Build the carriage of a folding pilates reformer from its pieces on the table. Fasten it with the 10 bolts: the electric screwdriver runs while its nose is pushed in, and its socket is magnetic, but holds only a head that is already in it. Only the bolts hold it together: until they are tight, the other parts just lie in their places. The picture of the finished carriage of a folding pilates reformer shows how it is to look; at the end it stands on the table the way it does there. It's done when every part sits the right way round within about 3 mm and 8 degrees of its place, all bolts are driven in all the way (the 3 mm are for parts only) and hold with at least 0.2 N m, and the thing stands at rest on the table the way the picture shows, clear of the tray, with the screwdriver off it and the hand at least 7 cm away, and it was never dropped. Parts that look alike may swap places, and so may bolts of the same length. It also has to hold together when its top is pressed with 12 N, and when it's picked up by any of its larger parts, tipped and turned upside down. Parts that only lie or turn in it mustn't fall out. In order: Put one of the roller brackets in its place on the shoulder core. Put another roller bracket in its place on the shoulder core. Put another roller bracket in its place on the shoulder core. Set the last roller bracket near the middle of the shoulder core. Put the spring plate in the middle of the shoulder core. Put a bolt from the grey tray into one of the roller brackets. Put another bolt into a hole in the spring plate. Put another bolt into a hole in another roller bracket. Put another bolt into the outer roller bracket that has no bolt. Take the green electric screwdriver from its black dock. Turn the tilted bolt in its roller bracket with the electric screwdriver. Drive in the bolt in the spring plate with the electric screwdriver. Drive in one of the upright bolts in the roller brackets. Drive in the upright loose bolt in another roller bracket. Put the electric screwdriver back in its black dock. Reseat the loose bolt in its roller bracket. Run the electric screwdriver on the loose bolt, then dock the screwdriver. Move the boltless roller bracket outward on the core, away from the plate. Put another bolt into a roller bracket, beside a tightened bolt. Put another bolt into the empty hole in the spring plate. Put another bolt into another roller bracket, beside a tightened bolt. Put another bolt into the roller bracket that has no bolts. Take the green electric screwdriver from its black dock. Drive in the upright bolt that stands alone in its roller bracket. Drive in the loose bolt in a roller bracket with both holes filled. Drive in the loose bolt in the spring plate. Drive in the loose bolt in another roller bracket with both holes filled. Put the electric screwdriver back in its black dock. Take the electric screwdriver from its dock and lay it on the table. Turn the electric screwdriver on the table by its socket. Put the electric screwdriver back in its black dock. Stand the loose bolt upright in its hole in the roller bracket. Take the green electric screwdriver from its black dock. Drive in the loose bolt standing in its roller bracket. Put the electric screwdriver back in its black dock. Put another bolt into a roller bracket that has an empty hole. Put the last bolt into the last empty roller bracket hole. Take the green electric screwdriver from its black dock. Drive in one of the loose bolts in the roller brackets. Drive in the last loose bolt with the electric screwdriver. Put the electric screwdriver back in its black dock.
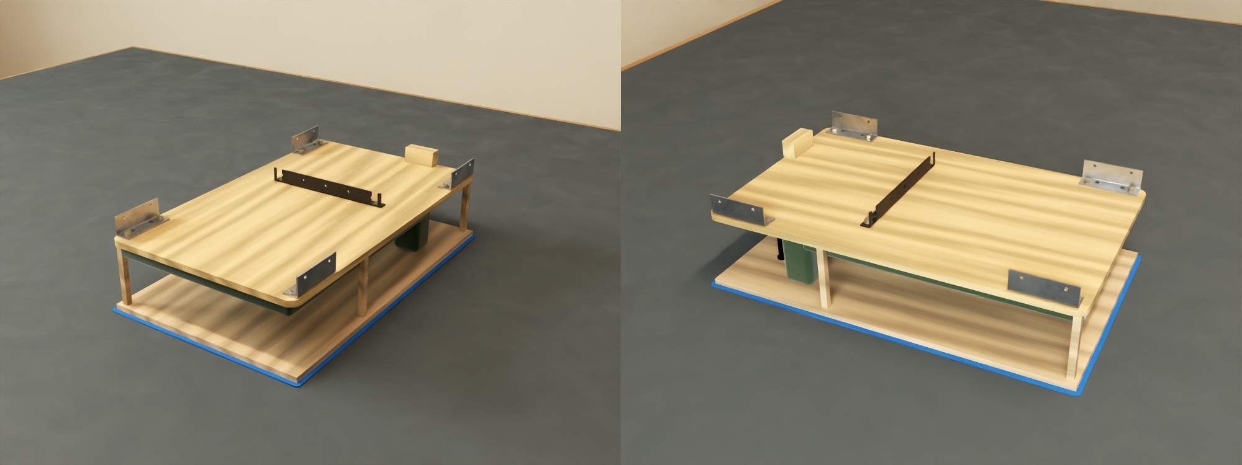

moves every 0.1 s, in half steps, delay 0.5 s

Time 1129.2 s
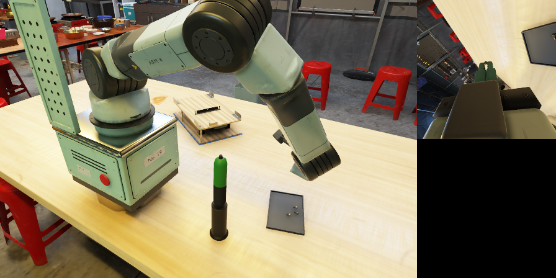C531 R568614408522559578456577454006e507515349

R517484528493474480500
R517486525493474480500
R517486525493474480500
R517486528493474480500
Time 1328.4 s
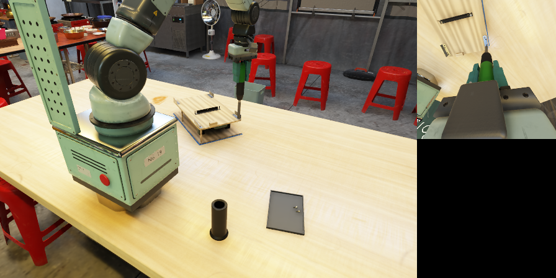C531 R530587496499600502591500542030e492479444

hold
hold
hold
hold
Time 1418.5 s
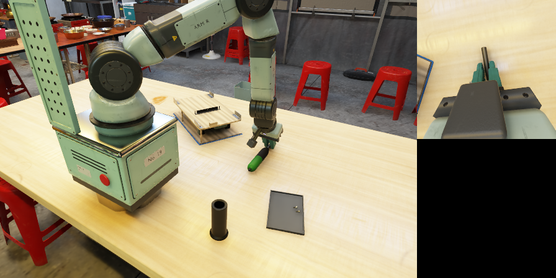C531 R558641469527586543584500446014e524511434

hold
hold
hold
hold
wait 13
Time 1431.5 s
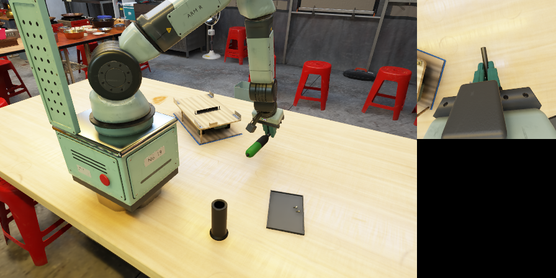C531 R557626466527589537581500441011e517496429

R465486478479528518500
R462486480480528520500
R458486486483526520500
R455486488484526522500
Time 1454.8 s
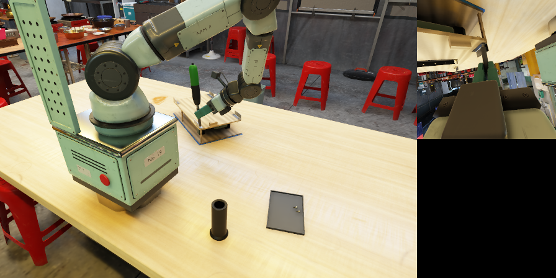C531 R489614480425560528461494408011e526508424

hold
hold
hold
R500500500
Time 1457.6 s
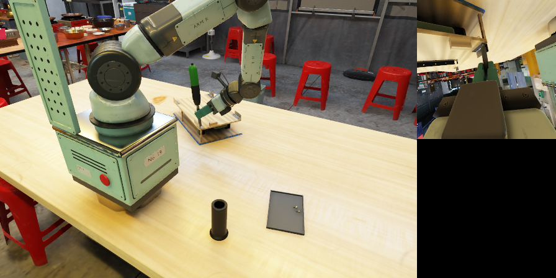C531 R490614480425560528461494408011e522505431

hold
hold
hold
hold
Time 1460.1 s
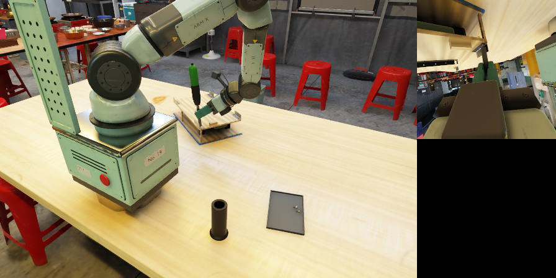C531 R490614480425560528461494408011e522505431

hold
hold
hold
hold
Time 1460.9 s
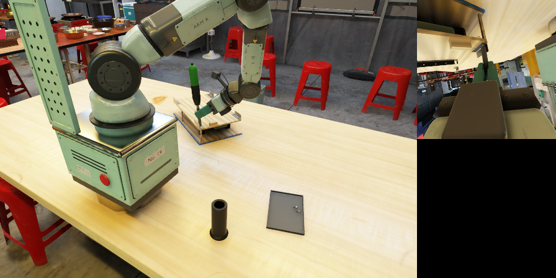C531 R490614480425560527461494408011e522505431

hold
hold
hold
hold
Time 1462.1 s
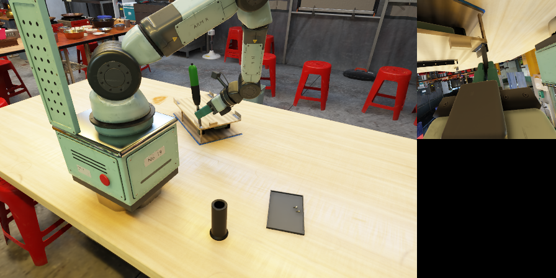C531 R490614480425560528461494408011e522505431

hold
hold
hold
hold
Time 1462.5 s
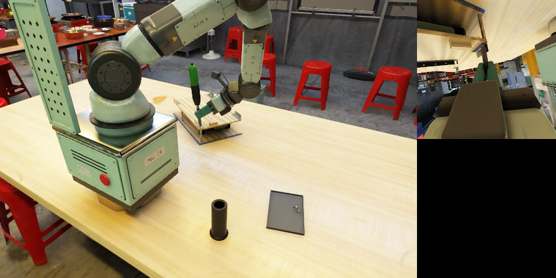C531 R490614480425560528461494408011e522505431

hold
hold
hold
hold
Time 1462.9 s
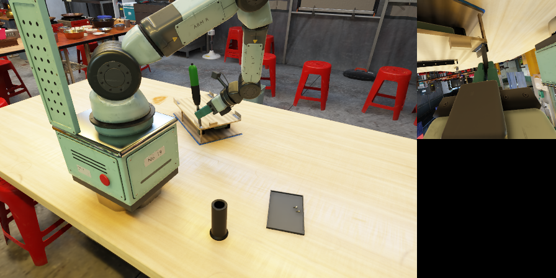C531 R490614480425560528461494408011e522505431

hold
hold
hold
hold
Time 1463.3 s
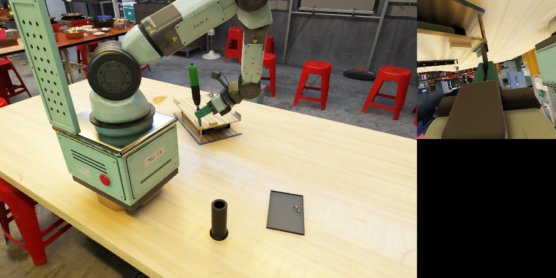C531 R490614480425560528461494408011e522505431

hold
hold
hold
hold
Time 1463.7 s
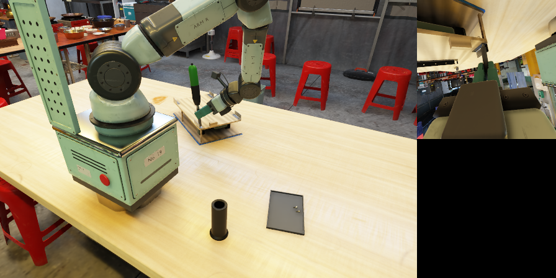C531 R490614480425560528461494408011e522505431

hold
hold
hold
hold
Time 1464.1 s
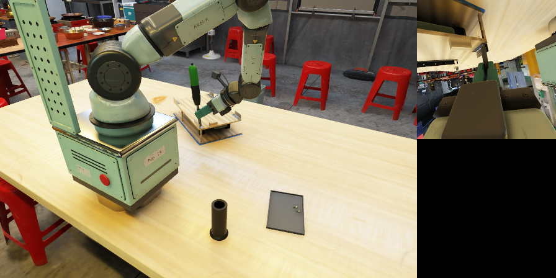C531 R490614480425560528461494408011e522505431

hold
hold
hold
hold
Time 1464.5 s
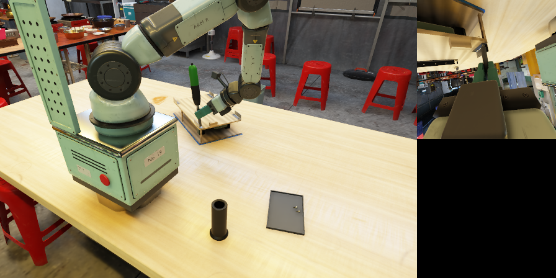C531 R490614480425560528461494408011e522505431

hold
hold
hold
hold
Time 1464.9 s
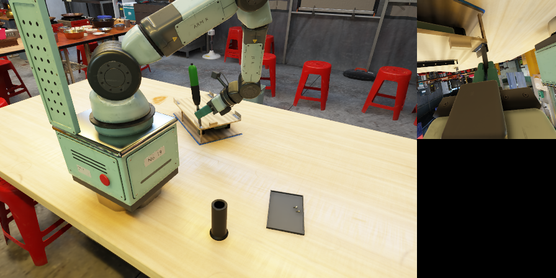C531 R490614480425560528461494408011e522505431

hold
hold
hold
hold
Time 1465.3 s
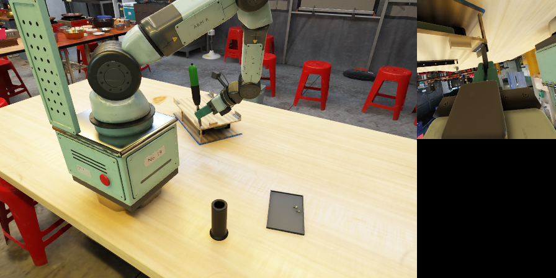C531 R490614480425560528461494408011e522505431

hold
hold
hold
hold
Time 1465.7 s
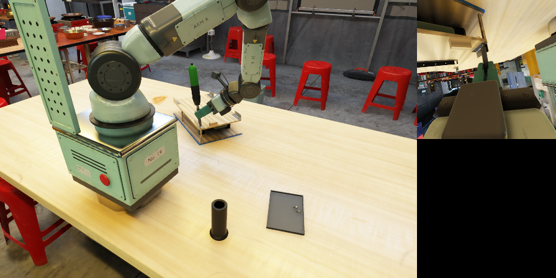C531 R490614481425560528461494408011e522505431

hold
hold
hold
hold
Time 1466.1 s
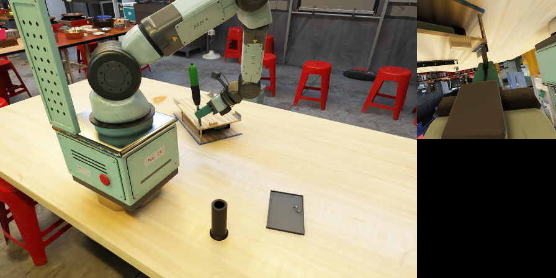C531 R490614480425560528461494408011e522505431

hold
hold
hold
hold
hold
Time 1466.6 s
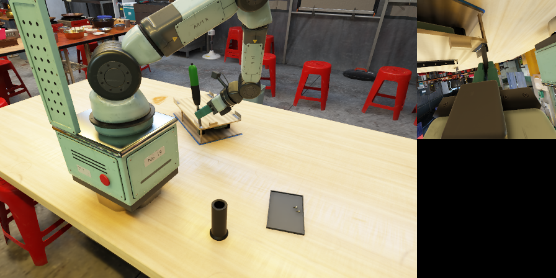C531 R490614480425560528461494408011e522505431

hold
hold
hold
hold
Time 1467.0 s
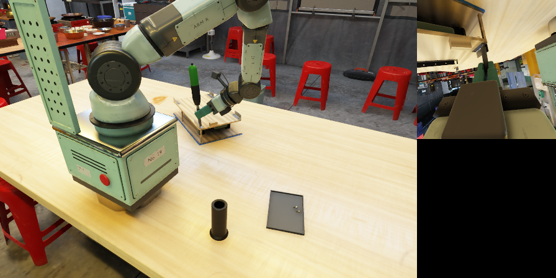C531 R490614480425560528461494408011e522505431

hold
hold
hold
hold
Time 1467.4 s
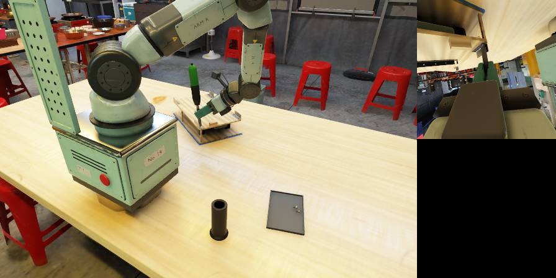C531 R490614480425560528461494408011e522505431

hold
hold
hold
hold
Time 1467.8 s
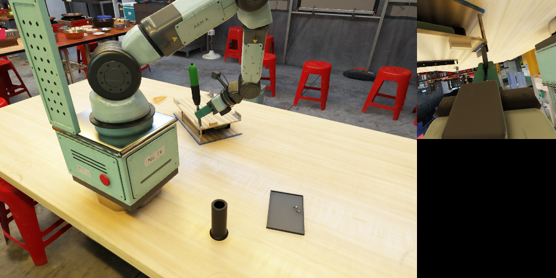C531 R490614480425560528461494408011e522505431

hold
hold
hold
hold
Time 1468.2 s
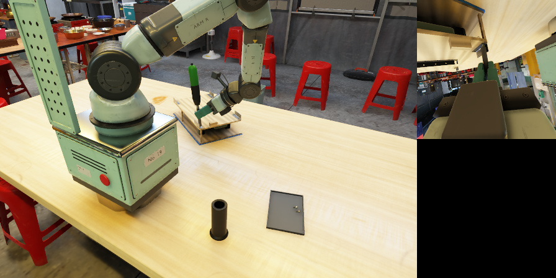C531 R490614481425560528461494408011e522505431

hold
hold
hold
hold
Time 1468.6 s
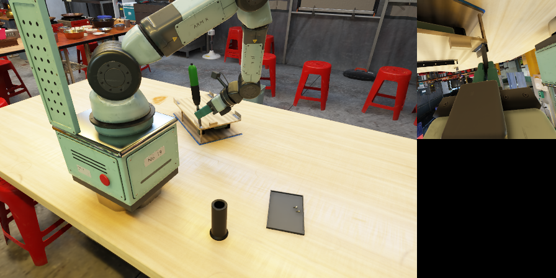C531 R490614480425560528461494408011e522505431

hold
hold
hold
hold
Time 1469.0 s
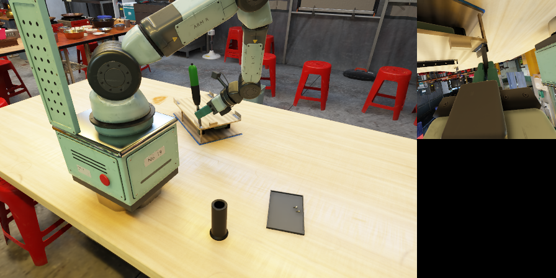C531 R490614481425560527461494408011e522505431

hold
hold
hold
hold
hold
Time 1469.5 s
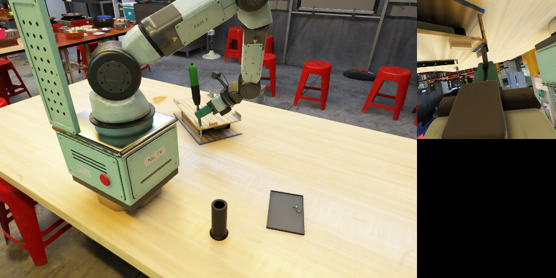C531 R490614480425560528461494408011e522505431

hold
hold
hold
hold
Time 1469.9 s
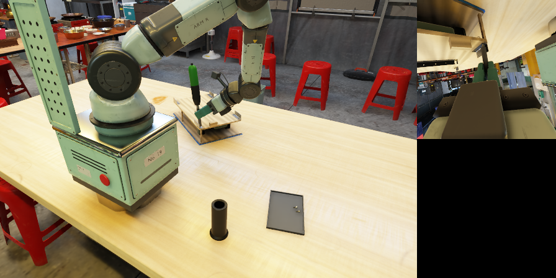C531 R490614480425560528461494408011e522505431

hold
hold
hold
hold
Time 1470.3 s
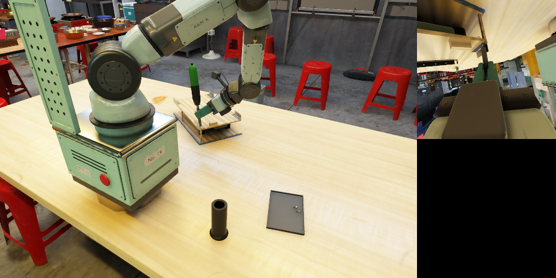C531 R490614480425560528461494408011e522505431

hold
hold
hold
hold
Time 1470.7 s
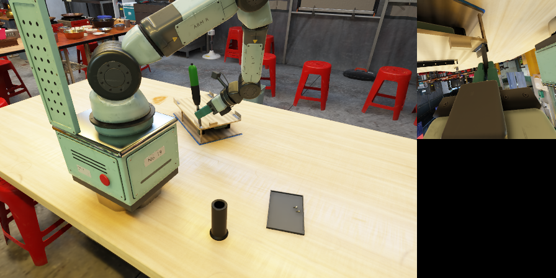C531 R490614480425560528461494408011e522505431

hold
hold
hold
hold
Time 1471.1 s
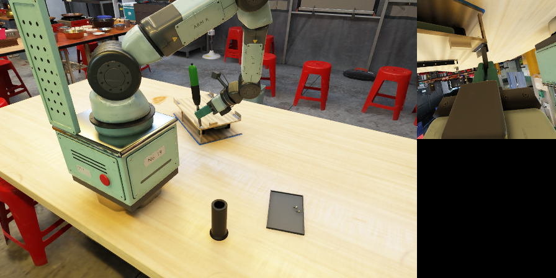C531 R490614481425560528461494408011e522505431

hold
hold
hold
hold
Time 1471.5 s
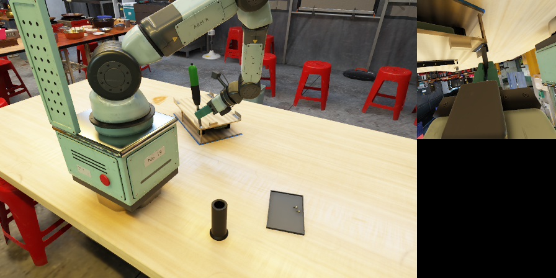C531 R490614480425560528461494408011e522505431

hold
hold
hold
hold
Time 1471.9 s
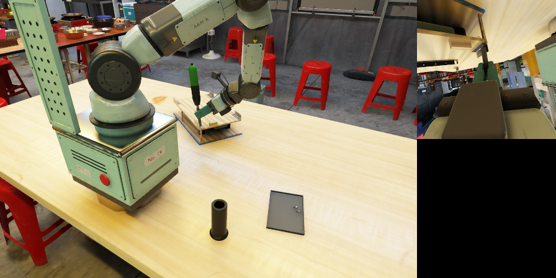C531 R490614480425560528461494408011e522505431

hold
hold
hold
hold
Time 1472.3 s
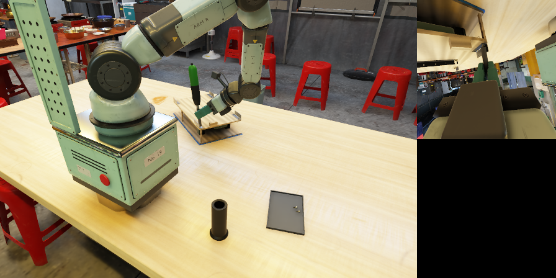C531 R490614480425560528461494408011e522505431

hold
hold
hold
hold
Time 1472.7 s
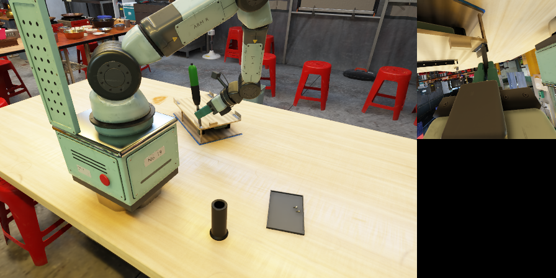C531 R490614480425560528461494408011e522505431

hold
hold
hold
hold
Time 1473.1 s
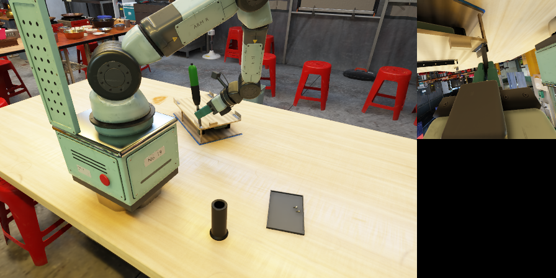C531 R490614480425560528461494408011e522505431

hold
hold
hold
hold
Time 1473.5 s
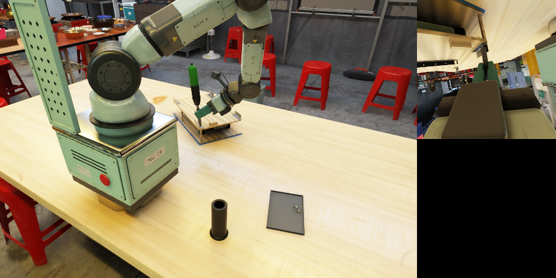C531 R490614481425560528461494408011e522505431

hold
hold
hold
hold
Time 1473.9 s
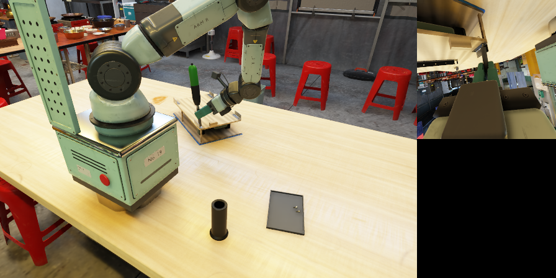C531 R490614480425560528461494408011e522505431

hold
hold
hold
hold
hold
